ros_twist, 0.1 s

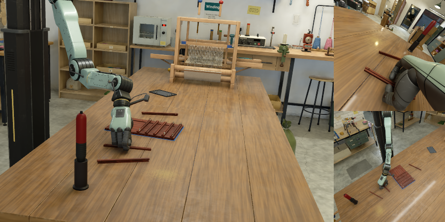R 627 -424 -3, 14 3 -99, 21 -98 0, 8, tips 22 37 128, 24 76 130, 8 52 89, -13 48 79. Base. Camera 1140 -1741 566, -26 93 -28, 96 29 7

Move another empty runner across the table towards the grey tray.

twist: {linear: {x: 0.000, y: 0.000, z: 0.000}, angular: {x: 0.00, y: 0.00, z: 0.04}}
gripper: {position: 0.008}
thumb: {thumb_x: 0.000, thumb_y: 0.000, thumb_z: 0.000}
index: {index_x: 0.000, index_y: 0.000, index_z: 0.000}
middle: {middle_x: 0.000, middle_y: 0.000, middle_z: 0.000}
ring: {ring_x: 0.000, ring_y: 0.000, ring_z: 0.000}
cmd_vel: {linear: {x: 0.000, y: 0.000}, angular: {z: 0.00}}
